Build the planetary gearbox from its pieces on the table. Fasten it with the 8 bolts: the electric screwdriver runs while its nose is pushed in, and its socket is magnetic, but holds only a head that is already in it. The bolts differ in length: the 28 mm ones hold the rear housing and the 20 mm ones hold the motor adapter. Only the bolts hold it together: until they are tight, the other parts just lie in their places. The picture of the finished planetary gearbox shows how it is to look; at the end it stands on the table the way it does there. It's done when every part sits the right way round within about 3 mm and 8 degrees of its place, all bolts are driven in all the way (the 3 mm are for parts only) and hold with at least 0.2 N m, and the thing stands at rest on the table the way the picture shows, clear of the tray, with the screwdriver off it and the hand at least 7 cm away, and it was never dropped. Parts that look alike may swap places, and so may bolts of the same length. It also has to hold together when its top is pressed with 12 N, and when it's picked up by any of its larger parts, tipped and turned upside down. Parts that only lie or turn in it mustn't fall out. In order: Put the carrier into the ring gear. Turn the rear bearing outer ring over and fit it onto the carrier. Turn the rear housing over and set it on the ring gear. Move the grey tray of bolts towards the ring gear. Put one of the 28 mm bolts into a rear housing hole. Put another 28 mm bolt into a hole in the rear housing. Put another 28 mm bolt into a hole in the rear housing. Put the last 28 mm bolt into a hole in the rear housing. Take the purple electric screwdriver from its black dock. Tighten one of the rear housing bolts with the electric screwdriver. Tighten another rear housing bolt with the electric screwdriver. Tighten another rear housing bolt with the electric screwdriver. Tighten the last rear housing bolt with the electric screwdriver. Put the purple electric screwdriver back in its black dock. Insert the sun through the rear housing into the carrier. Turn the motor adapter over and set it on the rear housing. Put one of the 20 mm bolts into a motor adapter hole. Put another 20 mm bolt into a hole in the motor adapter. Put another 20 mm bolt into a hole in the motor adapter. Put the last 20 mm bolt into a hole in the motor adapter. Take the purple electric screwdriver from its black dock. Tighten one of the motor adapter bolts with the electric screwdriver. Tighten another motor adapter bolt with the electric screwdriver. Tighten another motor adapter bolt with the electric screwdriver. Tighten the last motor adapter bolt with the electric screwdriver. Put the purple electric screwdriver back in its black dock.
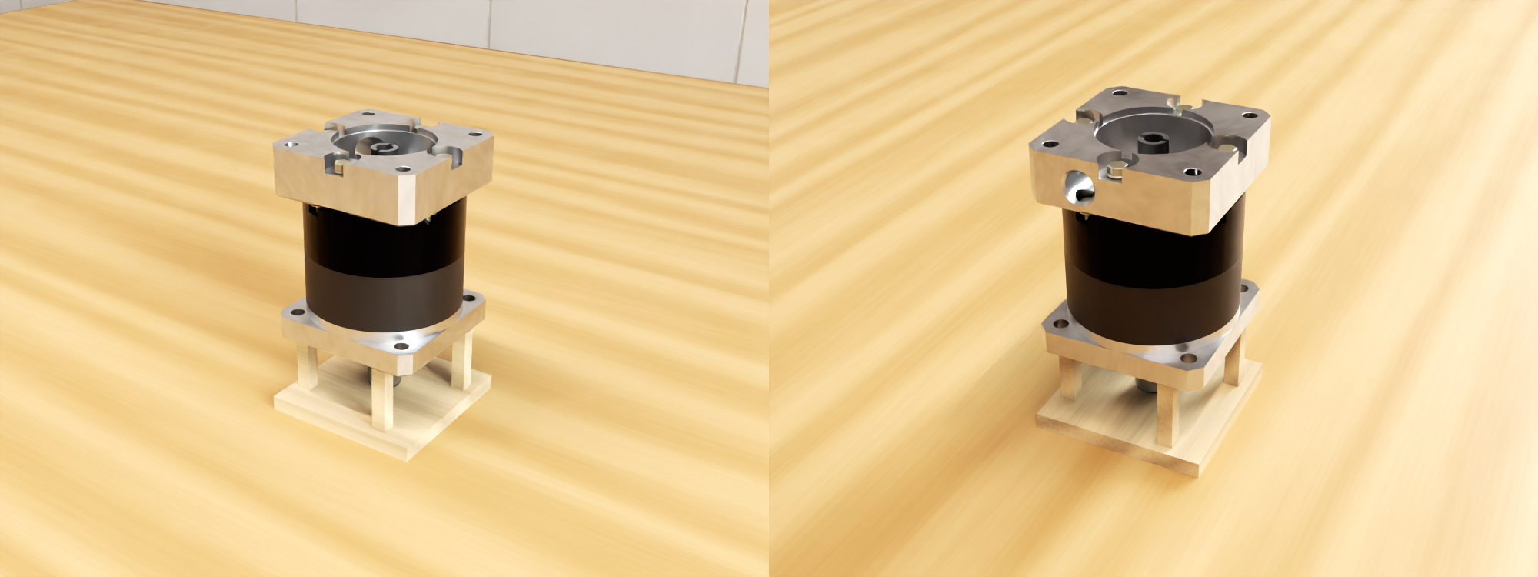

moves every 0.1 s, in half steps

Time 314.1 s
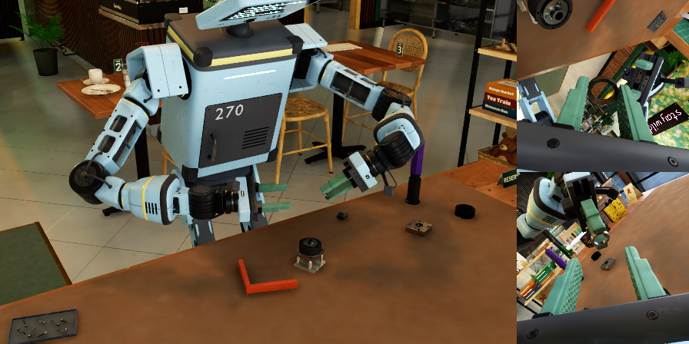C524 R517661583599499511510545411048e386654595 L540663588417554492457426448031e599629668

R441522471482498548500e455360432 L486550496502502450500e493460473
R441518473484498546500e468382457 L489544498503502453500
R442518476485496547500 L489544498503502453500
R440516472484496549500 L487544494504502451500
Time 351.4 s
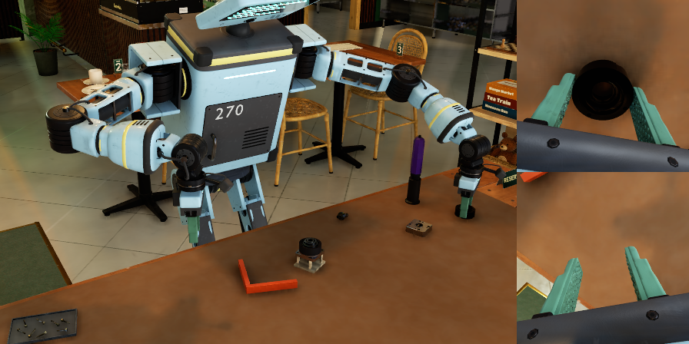C524 R459674556500600500501500400048e385612577 L661713655500600500451500413059e615621705

R505500503502500497500 L500488500
R511500505505500491500 L500478500
R521498508508502486500 L498464499
R529494513510504483500 L498452496
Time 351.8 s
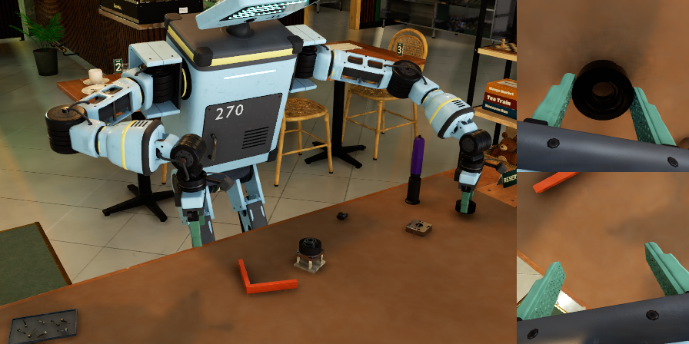C524 R462674557507600505501504400088e384613577 L661707655501600500451500413059e615618707

R537492516514504478500 L493442493
R540494515515504476500 L483436490
R542494516516504474500 L468432480e506462520
R543492517516502474500 L458430469
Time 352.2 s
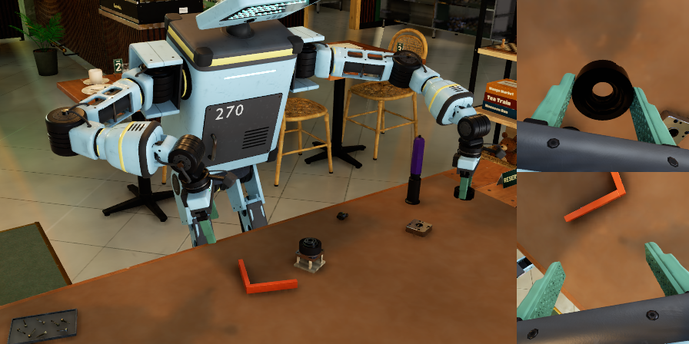C524 R471673561525596515499516401088e384614577 L656693651501600500451500413059e617611712

R543492517517504475500 L450428460
R544492515517504475500 L443432456
R544492513516504474500 L437442454
R543492514516502474500 L431452456e500478488
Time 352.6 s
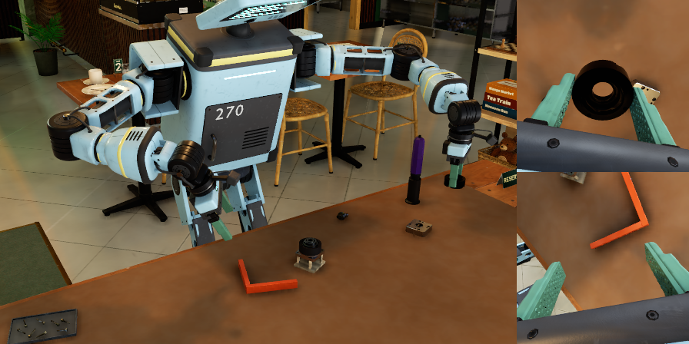C524 R481671564542587525501528404088e385617577 L643679642501600500451500413059e617605712

R541490518517502475500 L425460454
R541490521517504475500 L420468454
R542490519516504477500 L416476453
R542490516516502477500e508514498 L415478455498500503500e498486468
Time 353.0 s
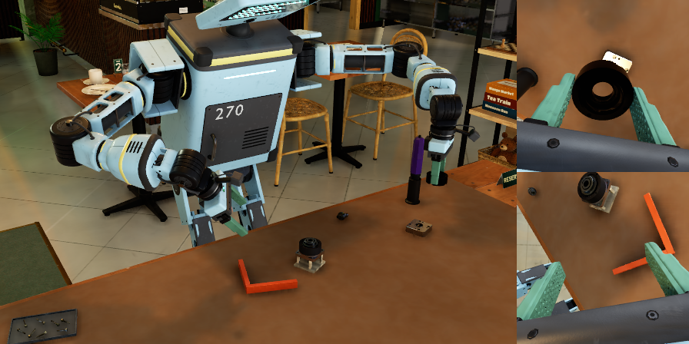C524 R488669568556576533504538407088e386621577 L628674633501600500451500413059e617602708

R543490514517502475500 L413480454497498505500
R544490513517504475500 L412482453494498510500
R543490514517504475500 L408490455489498522500
R543488514517502475500 L407494457484496530500
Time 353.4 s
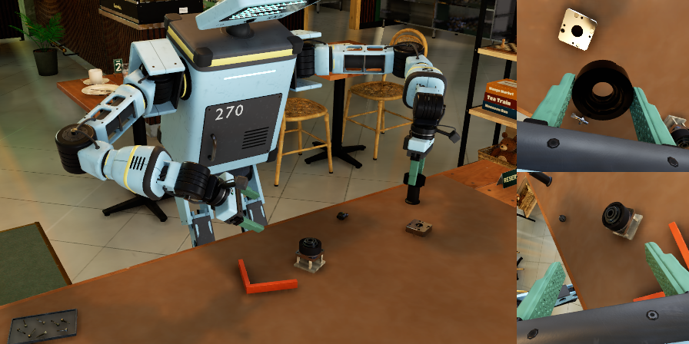C524 R499666571570558542511549414088e389625577 L606670622490599494453490412059e616601702

R542486516517502475500 L405494456479494539500e499514497
R541486518517502475500 L404492453475494545500
R537488516519502476500 L408490451474494547500
R538490514519502476500 L410490452475494548500
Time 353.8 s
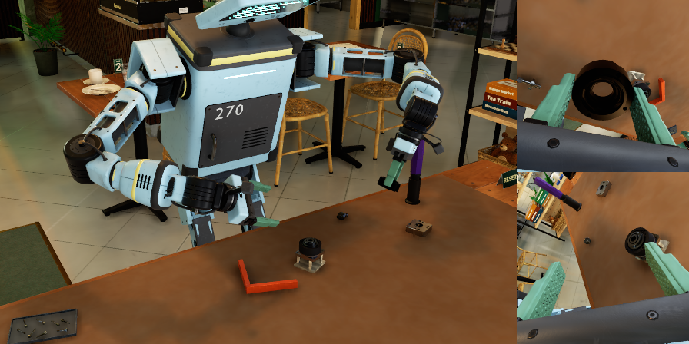C524 R508664574579538548519558421088e393632578 L586668612460588476465461415059e616606701

R541490513517502475500 L410486452474494550500e498536496
R540490515516500477500e527536505 L409486456474494550500
R538488514518500478500 L410484459474494550500
R538484514518502478500e530550516 L411482457474496550500
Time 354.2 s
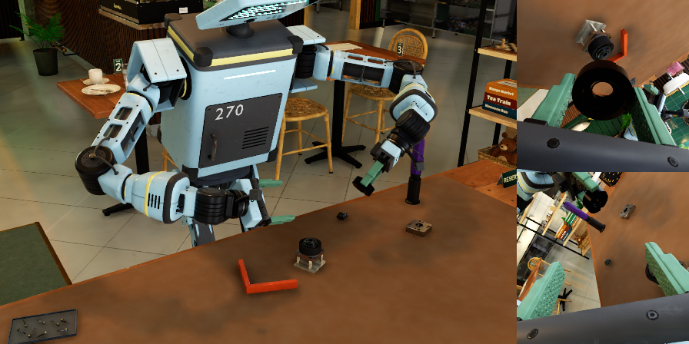C524 R516661577584518551530564429088e399641579 L566665603433563460487437423059e615615700

R538486514518502478500 L414484457476496551500
R536488515514500481500e534556525 L415484455476496551500
R533490515511500486500 L413482454477496549500
R530496516508500491500 L417482456478496547500e453606474
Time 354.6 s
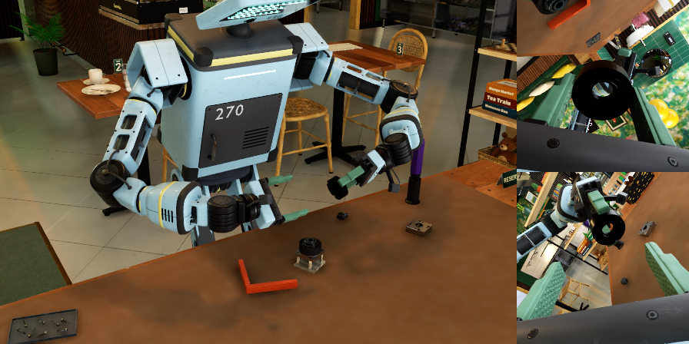C524 R524659581586502552537566435088e406652584 L547661593417527451514426435059e610631695

R527496514 L429486459480498544500e441612478
R519498511 L445490467484498535500e439598481
R512498507 L462490477488498523500
R506502506 L477494488493498515500
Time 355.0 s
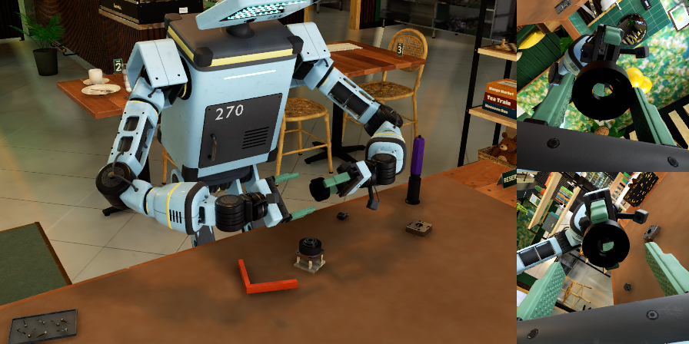C524 R528658583586500552538566436088e409653584 L536659587414502449532425443059e599651691

L490496496498500508500
hold
hold
hold
L500500500
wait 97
R502500501
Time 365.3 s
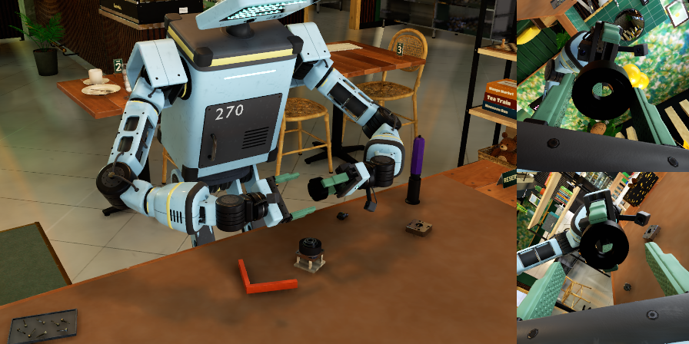C524 R528658583586501552538566436088e409654584 L535659587414500449534425443059e597652690

R508502502
R513502506
R517500510501502498500
R522498514
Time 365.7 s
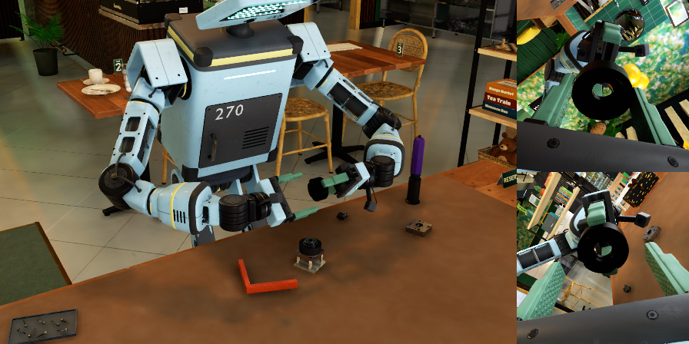C524 R530659584586500551538566436088e411654584 L535659587414500449534425443059e597652690

R527500517
R528500515
R525500513
R517500510
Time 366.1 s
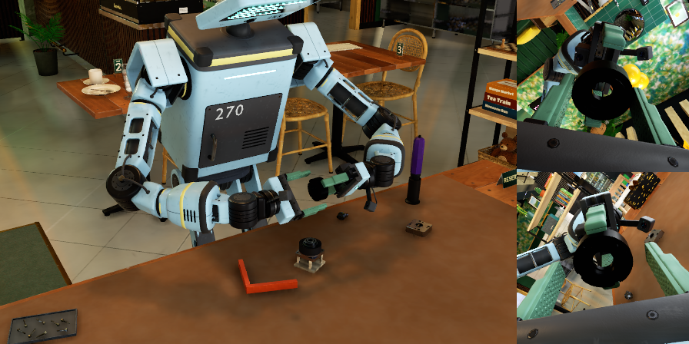C524 R536659587586500551538566436088e416656585 L535659587414500449534425443059e597652690

R510500506
hold
hold
R500500500500500500460
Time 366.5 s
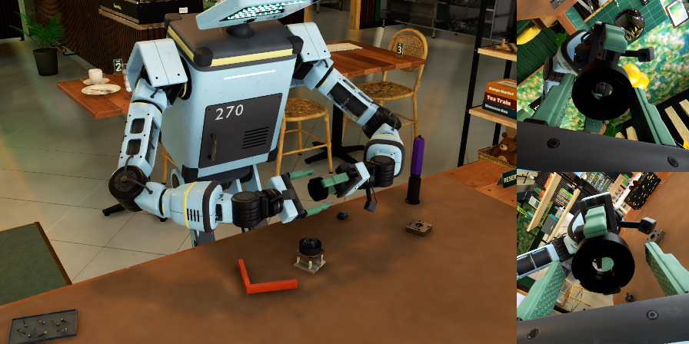C524 R537659588586500551538566436088e417656585 L535659587414500449534425443059e597652690

R500500500500500500460
R500500500500500500460
R500500500500500500460
R500500500500500500490
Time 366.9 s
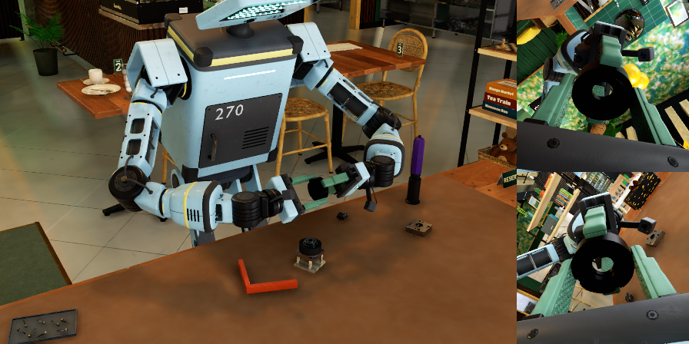C524 R537659588586500551538566436059e417656585 L535659587414500449534425443059e597652690

R500500500500500500490
R500500500500500500490
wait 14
L500500500500500500521
hold
hold
hold
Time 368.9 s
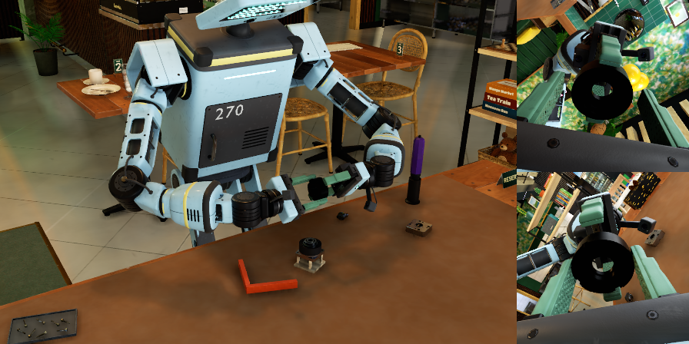C524 R537659588586500551538566436059e417656585 L535659587414500449534425443080e597652690

hold
hold
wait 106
R495500497 L503500502e495508504
R486500492 L509498505
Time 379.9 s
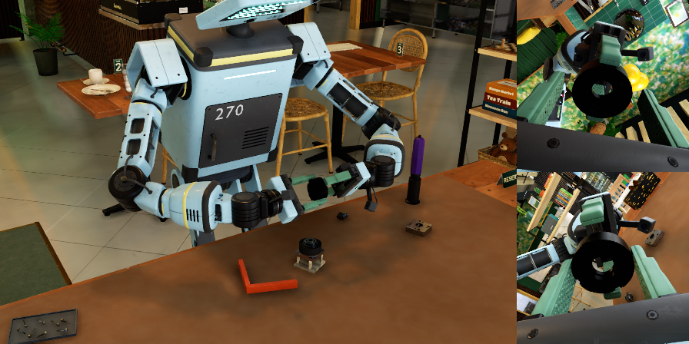C524 R536659587586500551538566436059e417656585 L536659587414500449534425443080e597653691

R475500487499500502500 L512486507e498506511
R470502484496500502500 L514472508
R470508484490498508500 L518460513502500497500
R478516486483498516500 L522452518502500492500
